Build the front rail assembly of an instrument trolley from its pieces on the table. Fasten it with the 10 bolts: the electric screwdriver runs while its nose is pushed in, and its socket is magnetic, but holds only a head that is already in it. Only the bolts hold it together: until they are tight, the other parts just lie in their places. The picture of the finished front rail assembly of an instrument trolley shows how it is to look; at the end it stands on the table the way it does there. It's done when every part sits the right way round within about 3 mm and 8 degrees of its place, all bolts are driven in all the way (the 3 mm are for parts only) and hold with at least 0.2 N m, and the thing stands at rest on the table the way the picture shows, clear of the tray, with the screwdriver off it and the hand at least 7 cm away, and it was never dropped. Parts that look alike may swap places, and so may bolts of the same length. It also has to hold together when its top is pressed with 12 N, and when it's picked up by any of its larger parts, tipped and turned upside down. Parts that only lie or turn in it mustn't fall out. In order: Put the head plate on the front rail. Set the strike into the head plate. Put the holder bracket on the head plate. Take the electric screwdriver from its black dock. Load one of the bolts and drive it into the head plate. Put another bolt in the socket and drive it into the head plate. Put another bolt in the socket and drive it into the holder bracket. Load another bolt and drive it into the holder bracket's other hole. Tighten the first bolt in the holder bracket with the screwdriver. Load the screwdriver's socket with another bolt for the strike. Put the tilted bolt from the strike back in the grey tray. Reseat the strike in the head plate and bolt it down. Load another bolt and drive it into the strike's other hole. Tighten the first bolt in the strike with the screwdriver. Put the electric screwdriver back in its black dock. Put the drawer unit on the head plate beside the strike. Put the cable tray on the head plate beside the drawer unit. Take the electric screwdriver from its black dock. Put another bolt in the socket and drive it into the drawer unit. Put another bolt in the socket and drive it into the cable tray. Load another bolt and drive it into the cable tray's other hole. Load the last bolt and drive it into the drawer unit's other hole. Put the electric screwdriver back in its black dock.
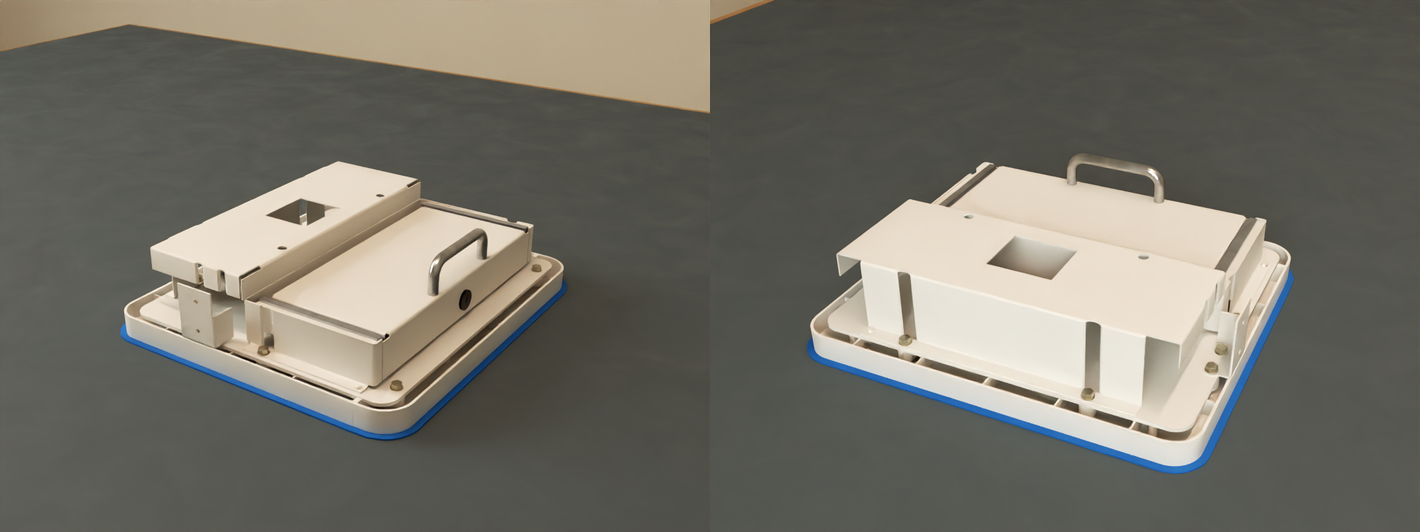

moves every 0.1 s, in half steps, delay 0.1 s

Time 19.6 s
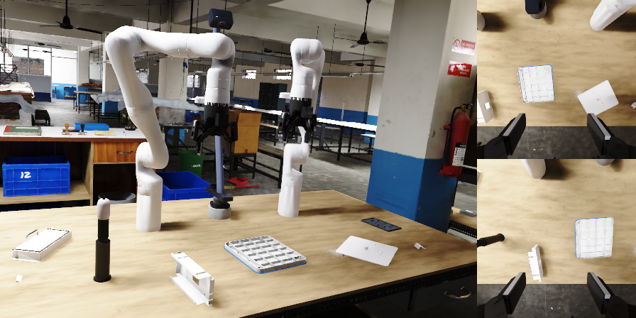C511 R485558540501600500588499547085e409479560 L555550585499600499589501546085e574470662

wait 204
R498498499
R499498497500502500500
R497496496498504499500
R497494496
R495492496498504499500
R494492493496506498500
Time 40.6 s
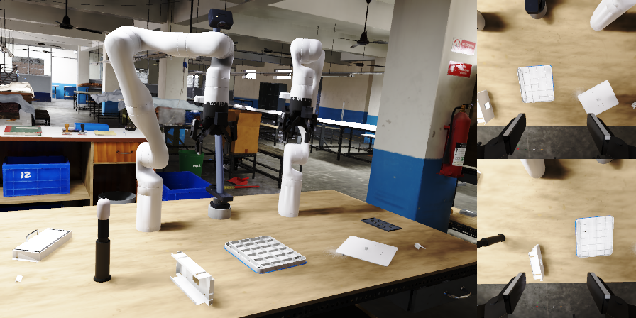C511 R484557539502600499589499546085e408479560 L555550585499600499589501546085e574470662

R494490493496506498500
R493490492497506496500
R491488491497506496500
R491486491496508498500
R491484491496510498500
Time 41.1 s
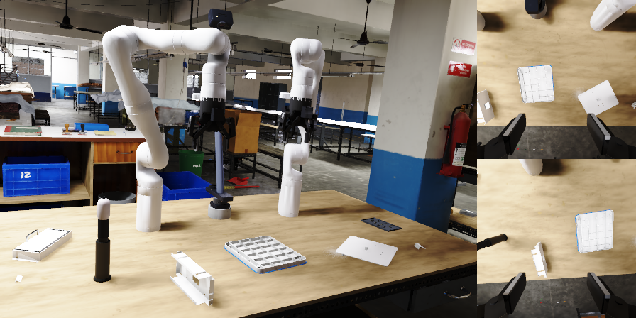C511 R483555537504600497591498541085e405478564 L555550585499600499589502546085e574470662

R489484490496510498500
R489484490495510497500
R488484488495510497500
R486482487495512497500
R486480487495512497500e491492529
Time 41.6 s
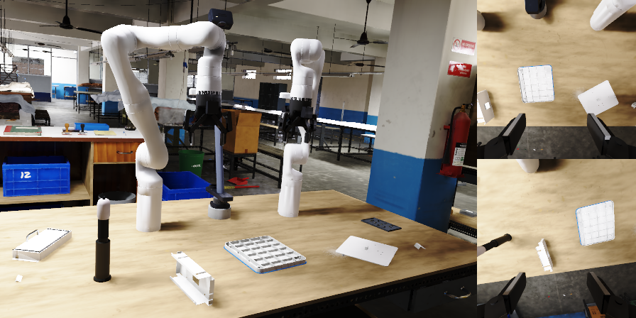C511 R480550534506600492595497532085e403477568 L555550585499600499589502546086e574470662

R487480490493512497500
R485480489493514497500
R484480488494514499500e494492531
R482478487494514499500
R484478488492516498500e498492532
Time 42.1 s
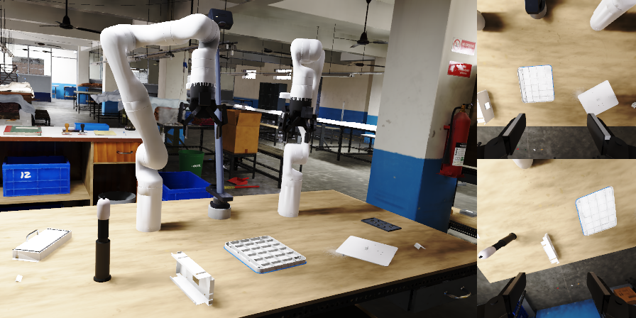C511 R476545531507599485598496520085e400475576 L555550585499600499589502546086e574470662

R482478487492516498500e500492538
R484480488492516498500
R482480487492516498500e504492533
R482480487494518499500e509492537
R482480487494518499500e510492536
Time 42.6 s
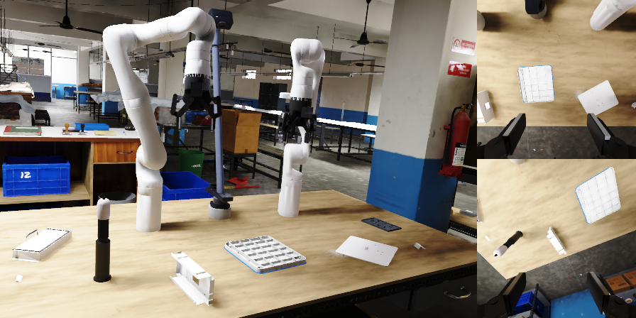C511 R471540528506597478600496507085e400473585 L555550585499600499589501546085e574470662

R480480486491518500500e510492534
R484480488491518500500e513494533
R482482487493518501500e516494532
R482484487493518501500e518494531
R482486487493520501500e519494529
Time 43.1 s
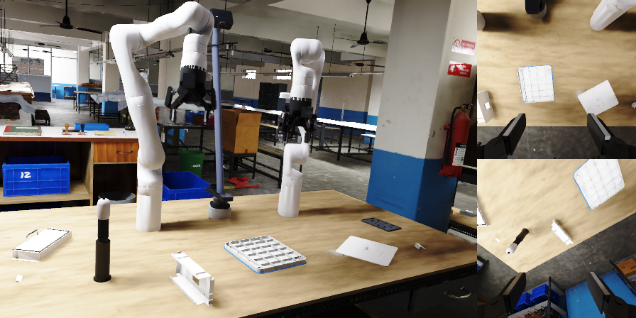C511 R466534524502595470599495489085e403471593 L555550585499600499589501546086e574470662

R485486486493520501500e523494526
R483488485493520501500e525494523
R483490485494518504500e527494522
R483492485494518504500
R484494483495520502500e530496516
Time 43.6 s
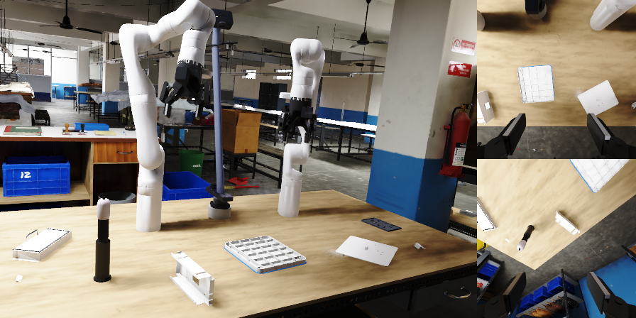C511 R461530520494593464596495472085e409470600 L555550585499600499589501546086e574470662

R483494481495520502500
R483498481496520503500e535496510
R481500480496520503500
R481502480496520503500
R480502477496520503500
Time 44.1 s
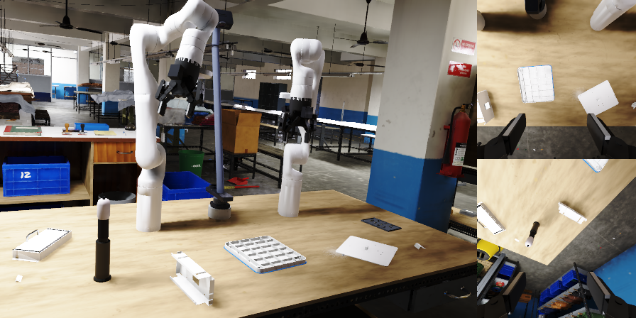C511 R456529516486591462589495455085e417469603 L555550585499600499589501546085e574470662

R480506477496520503500
R478508476499520502500
R478510476499520502500
R474512475499522502500e527500486
R473514474499520502500
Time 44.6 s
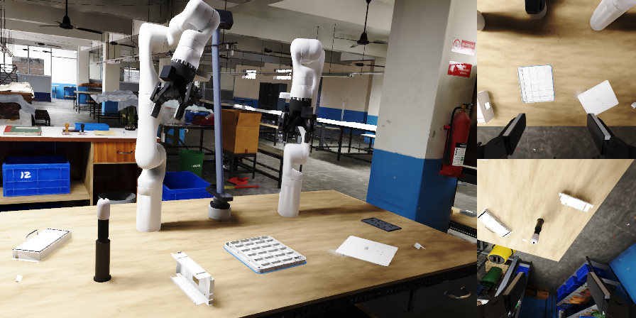C511 R451531509477590464579496439085e425469601 L555550585499600499589501546086e574470662

R468518469502524501500
R461524466502526501500
R463522471502522501500e513502468
R467518476501520498500
R462524473501522498500e503504466
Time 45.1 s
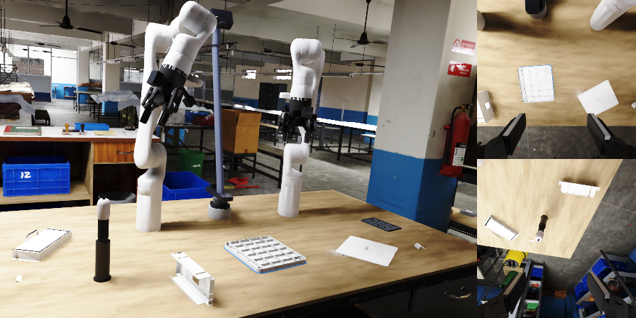C511 R444535503470590469567497426085e431469595 L555550585499600499589502546086e574470662

R459524474503522499500
R462524477504520497500e500504467
R460524477502520496500
R458524478502520496500e490504469
R457526479502520496500
